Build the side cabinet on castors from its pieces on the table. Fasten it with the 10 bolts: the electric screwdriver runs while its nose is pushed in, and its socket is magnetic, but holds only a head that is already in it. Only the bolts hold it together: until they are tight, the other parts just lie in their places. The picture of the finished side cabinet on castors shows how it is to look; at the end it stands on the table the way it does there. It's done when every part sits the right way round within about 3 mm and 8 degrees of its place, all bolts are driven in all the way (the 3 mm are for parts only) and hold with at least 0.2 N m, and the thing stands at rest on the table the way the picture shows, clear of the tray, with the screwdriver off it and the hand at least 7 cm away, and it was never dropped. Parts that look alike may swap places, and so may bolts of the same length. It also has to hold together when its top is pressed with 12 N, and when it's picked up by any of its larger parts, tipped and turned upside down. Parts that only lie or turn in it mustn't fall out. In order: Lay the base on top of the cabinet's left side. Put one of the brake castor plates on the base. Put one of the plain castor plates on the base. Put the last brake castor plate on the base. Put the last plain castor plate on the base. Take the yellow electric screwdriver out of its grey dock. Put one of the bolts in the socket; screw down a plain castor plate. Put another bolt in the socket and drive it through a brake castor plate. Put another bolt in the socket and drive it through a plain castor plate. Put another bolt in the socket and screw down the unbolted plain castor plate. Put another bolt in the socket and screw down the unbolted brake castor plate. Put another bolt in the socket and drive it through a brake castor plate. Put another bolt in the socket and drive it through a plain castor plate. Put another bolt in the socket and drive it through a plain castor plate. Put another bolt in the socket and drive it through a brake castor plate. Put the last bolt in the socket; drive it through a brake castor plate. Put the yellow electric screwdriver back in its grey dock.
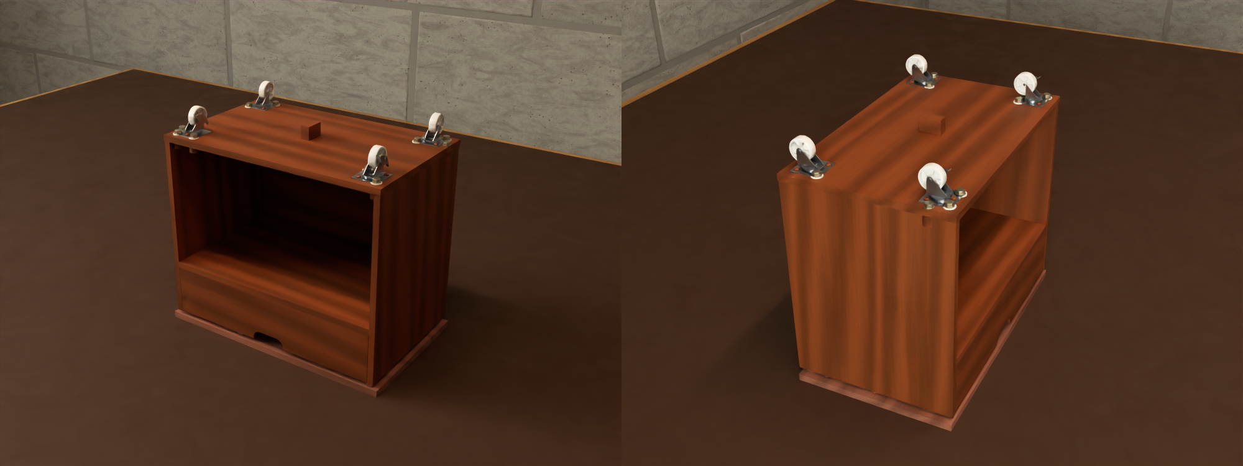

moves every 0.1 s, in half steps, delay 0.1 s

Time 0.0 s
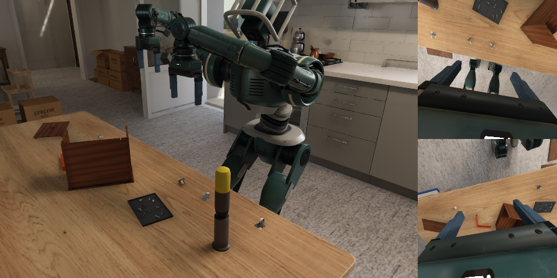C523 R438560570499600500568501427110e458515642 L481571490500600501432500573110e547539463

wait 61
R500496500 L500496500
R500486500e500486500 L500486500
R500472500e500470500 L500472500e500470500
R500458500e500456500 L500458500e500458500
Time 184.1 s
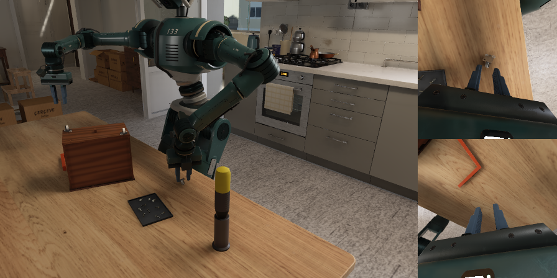C523 R342595569499600500400499496026e350535643 L477641489493595531596498527026e538541482

L500508500
L499508502
L499510504
L499510504
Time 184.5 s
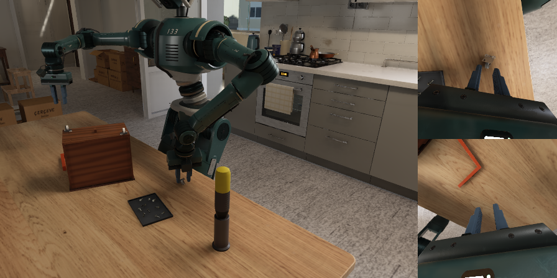C523 R342595569499600500400499496026e350535643 L477643489493595531596498527026e538542481

L499510504
L499510504
L499508502
L499506502
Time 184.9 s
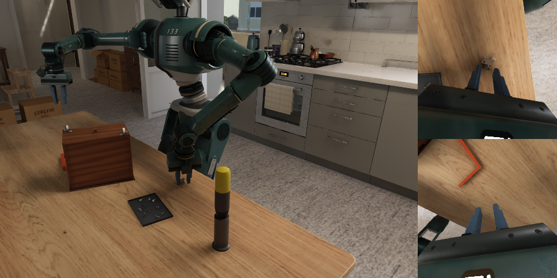C523 R342595569499600500400499496026e350535643 L477645490493595531596498527026e537543481

L501508503
L501510503
L499508502
L499504502
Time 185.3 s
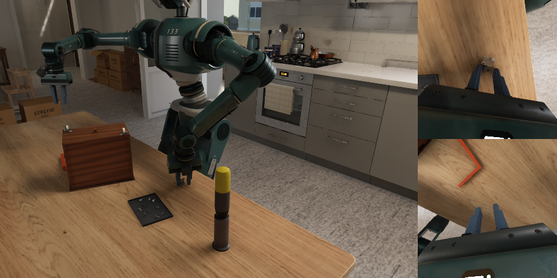C523 R342595569499600500400499496026e350535643 L477647490493595531596498527026e536543481

L500504500
hold
hold
L500500500
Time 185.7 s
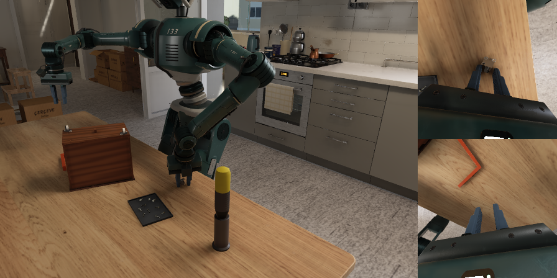C523 R342595569499600500400499496026e350535643 L477648491493595531596498527026e535544481

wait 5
L500500500500500500474
hold
hold
hold
hold
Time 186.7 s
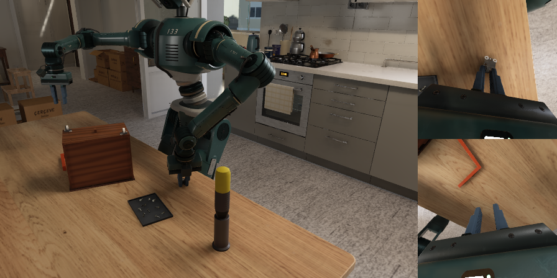C523 R342595569499600500400499496026e350535643 L477648491493595531596498527011e535544481

hold
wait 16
L500494500
L498480499500502500500
L494464500504510508500
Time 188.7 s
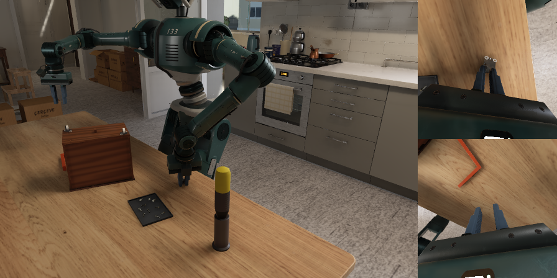C523 R342595569499600500400499496026e350535643 L477647491493595531596498526011e536544481

L487452502510526520500
L478446503515540532500
L466440499516548541500
L457438496515552549500
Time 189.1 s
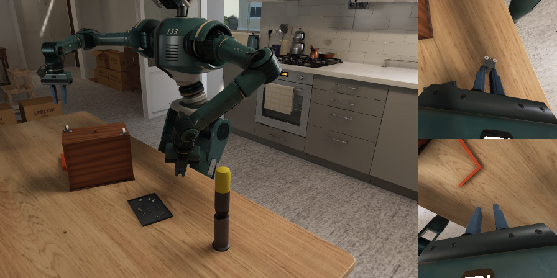C523 R342595569499600500400499496026e350535643 L473636491484590540599515505011e540541482

L451440496513552555500
L449442496511550556500
L449442494508546559500
L449444494504542563500
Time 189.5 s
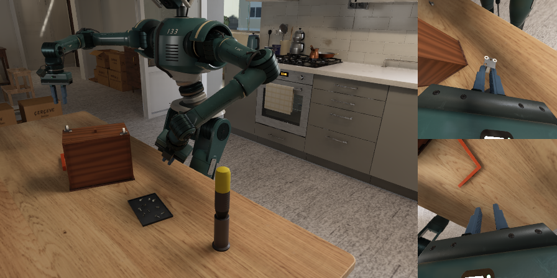C523 R342595569499600500400499496026e350535643 L462622490469576558580554473011e539541482

L447444495504540565500
L442448496501536566500
L436454502498532569500
L432458509496528570500
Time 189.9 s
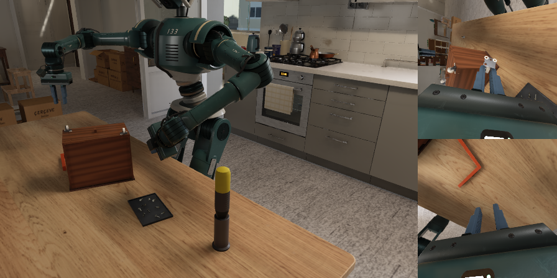C523 R342595569499600500400499496026e350535643 L450611489454555570534584457011e535544480

L431462511495524572500
L431462511495520572500e454530491
L430462508492516573500
L430462506490512575500
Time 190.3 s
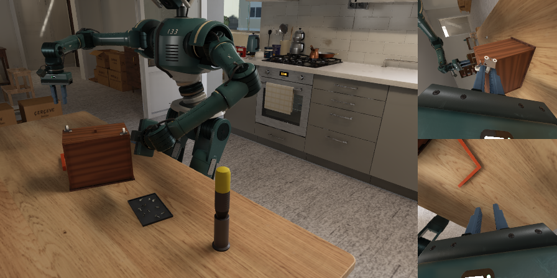C523 R342595569499600500400499496026e350535643 L435602491444529578479585453011e526551479

L434466508490506575500
L436468508488502574500
L432468507488498574500
L430470506488492574500
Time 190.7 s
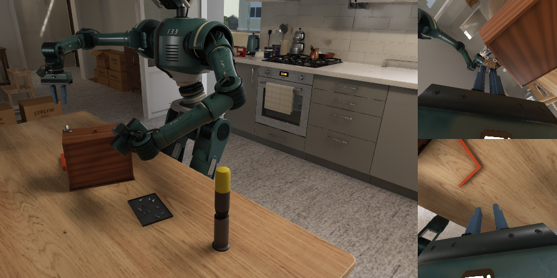C523 R342595569499600500400499496026e350535643 L420594492439502579435556448011e516561479

L430474508489488572500
L437484506490486568500
L452502505492486556500
L472518503494488538500
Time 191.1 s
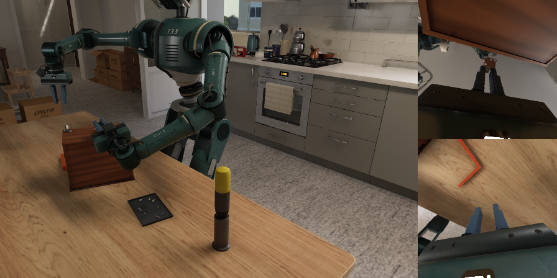C523 R342595569499600500400499496026e350535643 L405590494438475574422512439011e502573484

L487530500496492518500
L496530499
L500518500500500500500
L502506501
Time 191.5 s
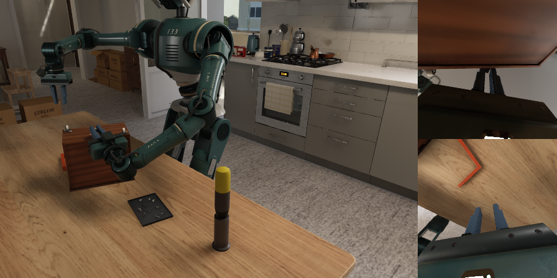C523 R342595569499600500400499496026e350535643 L403595494438468572424501435011e494579489

hold
L500500500
hold
L500502500
L500504500
L498506499
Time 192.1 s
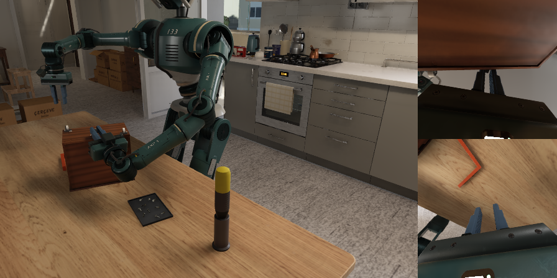C523 R342595569499600500400499496026e350535643 L403596494438468572424501435011e493579489

L498506499
L501506498
L500500500
hold
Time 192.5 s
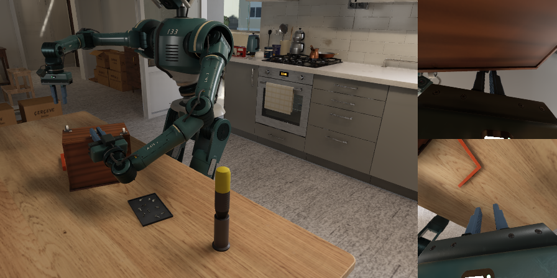C523 R342595569499600500400499496026e350535643 L403597493438468572424501435011e492579490

hold
hold
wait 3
L500500500499500502515
hold
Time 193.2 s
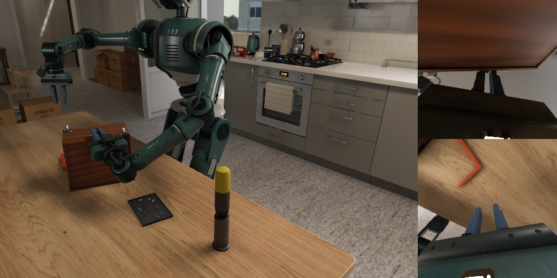C523 R342595569499600500400499496026e350535643 L403596494438468572424501435011e493579490

hold
hold
L501496498500500500504
L506488494
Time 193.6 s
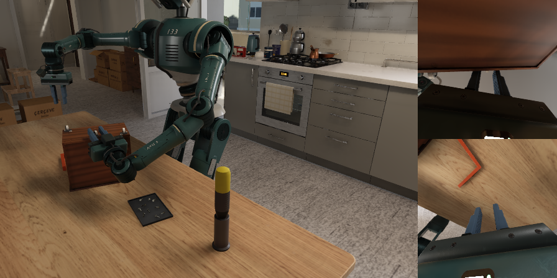C523 R342595569499600500400499496026e350535643 L403596494439468572424500435026e492579490

L511478487499500497500
L511476485496500494500
L508480488487500489500
L503492497470500475500
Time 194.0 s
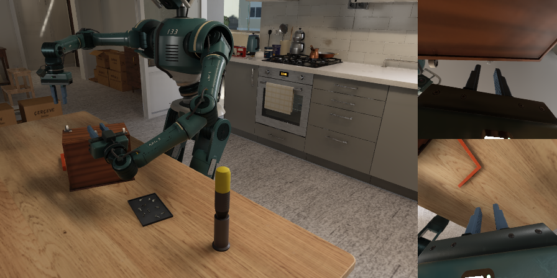C523 R342595569499600500400499496026e350535643 L404592491438471573424501435030e496577487

L499500504456500462500
L496504507448500455500
L496506507442500453500
L496508507442500453500
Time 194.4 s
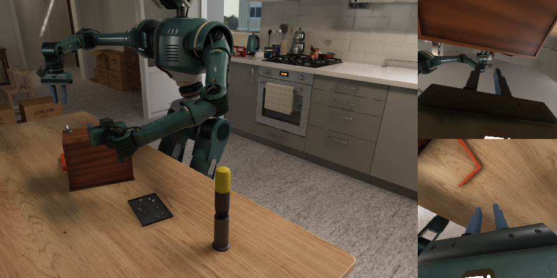C523 R342595569499600500400499496026e350535643 L404592492436509576424501435030e505565480

L496506505442500451500e492410474
L497504503442500451500
L499502502442500451500
L502502501442500451500
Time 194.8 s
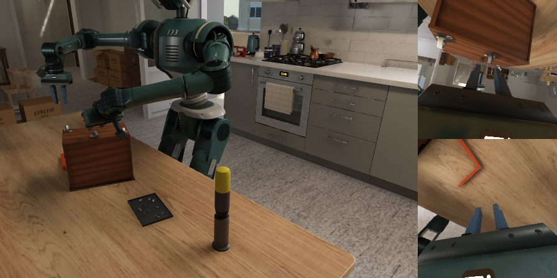C523 R342596569499600500400499496026e350536643 L404594493449562560424500435030e504546475

L503502499442500451500
L501498496442500451500
L499496496444500454500e407428526
L499494496454500461500
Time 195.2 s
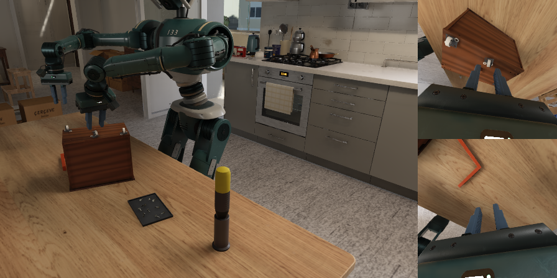C523 R342595569499600500400499496026e350536643 L404594492479595525423500436030e490529476

L501494498467500472500
L503498499484500486500
hold
L500500500
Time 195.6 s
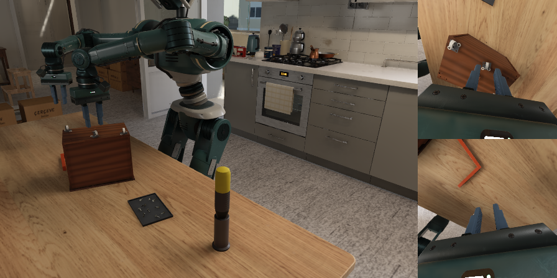C523 R342595569499600500400499496026e350536643 L405593491500600499423499436030e477521481

hold
hold
hold
hold
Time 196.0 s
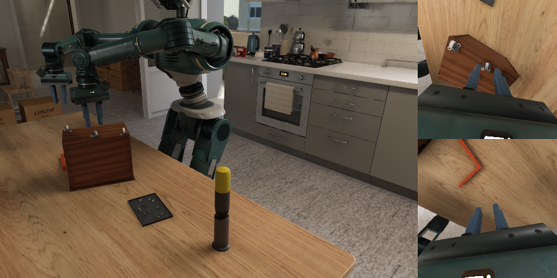C523 R342595569499600500400499496026e350536643 L404593491500600499423499436030e477521481

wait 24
L500500500500498500503
L495508503500494500500
L489516507500492500496
L491524508500492500500
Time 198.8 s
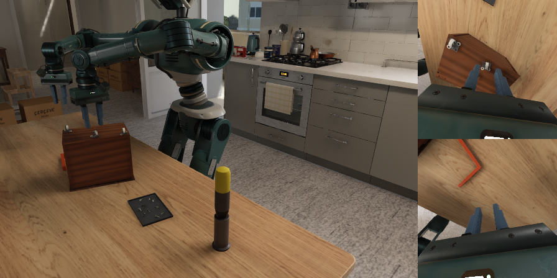C523 R342595569499600500400499496026e350536643 L404594492500600499425499434033e476521481

L495528503
L498528499
L499524502
L499514502
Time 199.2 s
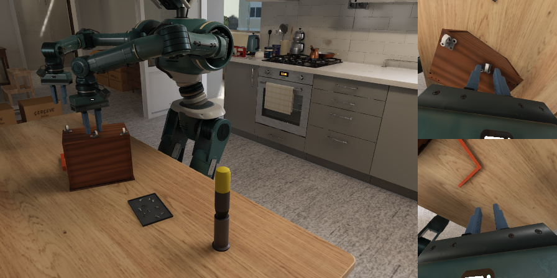C523 R342595569499600500400499496026e350536643 L403600492500600499427499432028e474524481

hold
hold
L500500500500500500472
hold
hold
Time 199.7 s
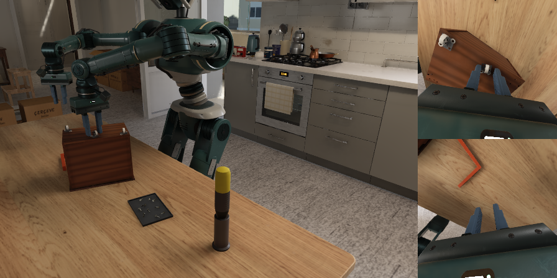C523 R342595569499600500400499496026e350536643 L403601493500600499427499432025e474525481

hold
hold
hold
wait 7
L500490500
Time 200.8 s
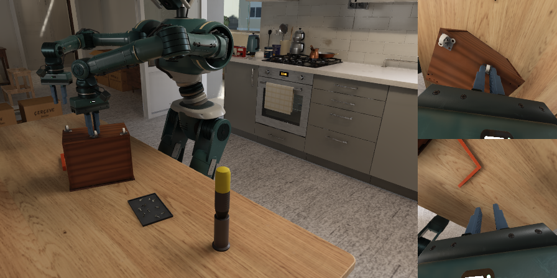C523 R342595569499600500400499496026e350536643 L403601493500600499427499432011e474525481

L500476500
L506458513500508500500
L518446534500518500500
L531452559500524500500
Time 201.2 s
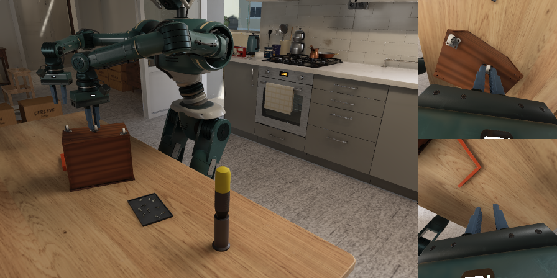C523 R342595569499600500400499496026e350536643 L404594495499600499424499435011e475522481

L539470578500526500500e515470499
L545492587501526498500
L546510585501526498500
L534526564503524499500
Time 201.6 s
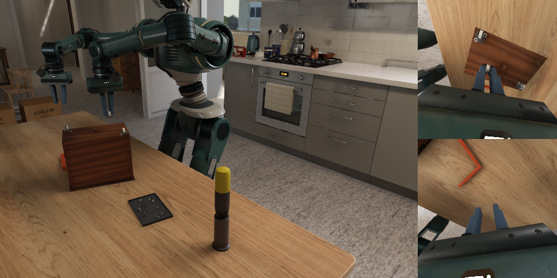C523 R342595569499600500400499496026e350535643 L413589512499600499413499451011e478516481

L520534536502516501500
L510532514500508500500
L505524504500504500500
L502514501
